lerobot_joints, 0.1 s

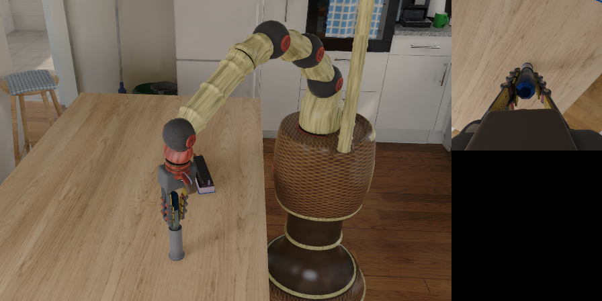R joints -54 47 11 59 -9 65 111, 516 589 153, 10 -12 -99, -80 -60 -1, 29. Torso joints 181. Base. Camera 332 1605 944, 4 -87 -49, -100 -5 1
{"j1.pos": -53.5, "j2.pos": 47.4, "j3.pos": 10.7, "j4.pos": 59.1, "j5.pos": -9.3, "j6.pos": 64.6, "j7.pos": 110.9, "grip.pos": 22, "t1.pos": 181.4, "forward.pos": 0.0, "left.pos": 0.0, "turn_left.pos": 0.0}

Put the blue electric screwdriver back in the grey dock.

{"j1.pos": -53.6, "j2.pos": 47.9, "j3.pos": 10.8, "j4.pos": 58.9, "j5.pos": -9.3, "j6.pos": 64.3, "j7.pos": 111.0, "grip.pos": 11, "t1.pos": 181.4, "forward.pos": 0.0, "left.pos": 0.1, "turn_left.pos": 0.0}
